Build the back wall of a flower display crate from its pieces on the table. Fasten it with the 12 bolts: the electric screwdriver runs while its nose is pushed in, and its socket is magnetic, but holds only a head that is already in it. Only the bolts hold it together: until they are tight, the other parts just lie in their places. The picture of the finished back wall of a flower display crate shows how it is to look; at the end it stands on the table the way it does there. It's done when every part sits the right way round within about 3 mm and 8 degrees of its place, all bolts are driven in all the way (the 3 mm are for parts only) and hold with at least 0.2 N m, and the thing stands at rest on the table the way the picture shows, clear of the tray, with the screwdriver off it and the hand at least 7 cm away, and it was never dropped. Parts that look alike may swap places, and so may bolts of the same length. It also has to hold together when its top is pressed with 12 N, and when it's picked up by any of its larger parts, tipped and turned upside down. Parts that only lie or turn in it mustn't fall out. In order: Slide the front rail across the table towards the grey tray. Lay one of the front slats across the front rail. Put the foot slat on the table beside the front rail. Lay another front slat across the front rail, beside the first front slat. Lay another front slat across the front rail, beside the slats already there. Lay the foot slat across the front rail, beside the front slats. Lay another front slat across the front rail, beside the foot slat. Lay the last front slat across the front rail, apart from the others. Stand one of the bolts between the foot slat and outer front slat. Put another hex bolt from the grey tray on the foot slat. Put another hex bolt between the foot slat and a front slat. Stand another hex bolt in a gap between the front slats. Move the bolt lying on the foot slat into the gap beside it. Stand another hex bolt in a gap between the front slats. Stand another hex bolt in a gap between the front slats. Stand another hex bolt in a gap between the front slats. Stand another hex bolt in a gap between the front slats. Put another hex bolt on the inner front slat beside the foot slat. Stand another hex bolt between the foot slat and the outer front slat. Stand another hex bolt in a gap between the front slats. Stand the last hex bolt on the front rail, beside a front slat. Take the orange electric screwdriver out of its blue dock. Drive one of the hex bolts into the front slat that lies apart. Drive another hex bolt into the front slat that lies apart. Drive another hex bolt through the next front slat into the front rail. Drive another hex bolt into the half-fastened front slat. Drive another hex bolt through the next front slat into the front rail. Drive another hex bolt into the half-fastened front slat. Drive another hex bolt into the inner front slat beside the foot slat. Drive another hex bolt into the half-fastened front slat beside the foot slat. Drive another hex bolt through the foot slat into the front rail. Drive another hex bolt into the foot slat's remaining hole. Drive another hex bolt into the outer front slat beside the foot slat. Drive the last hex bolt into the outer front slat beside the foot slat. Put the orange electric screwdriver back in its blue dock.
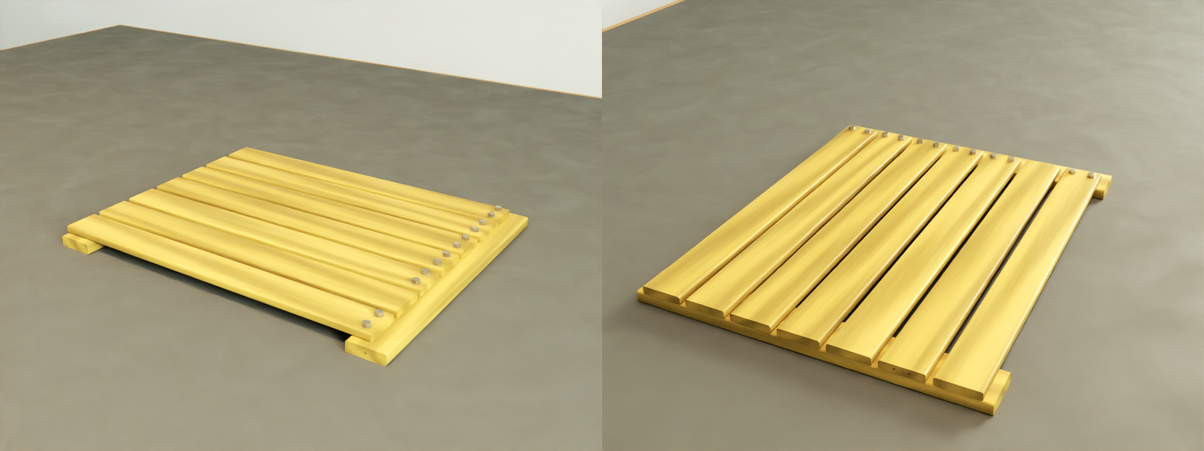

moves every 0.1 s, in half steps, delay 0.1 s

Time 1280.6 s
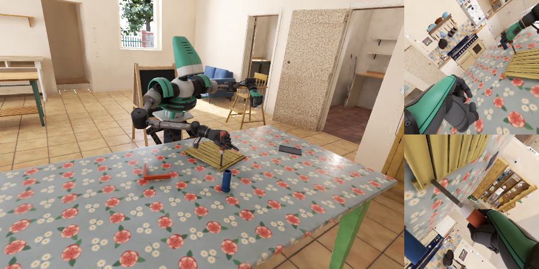C522 R539620512546509412586518547000t533578595i529610621m506534571r491530568l479528566e414605560 L594598632506596474479526594003t518466607i518440608m506457574r490460566l479461559e567584744

hold
Rt499504497l498512481
hold
hold
R500510500
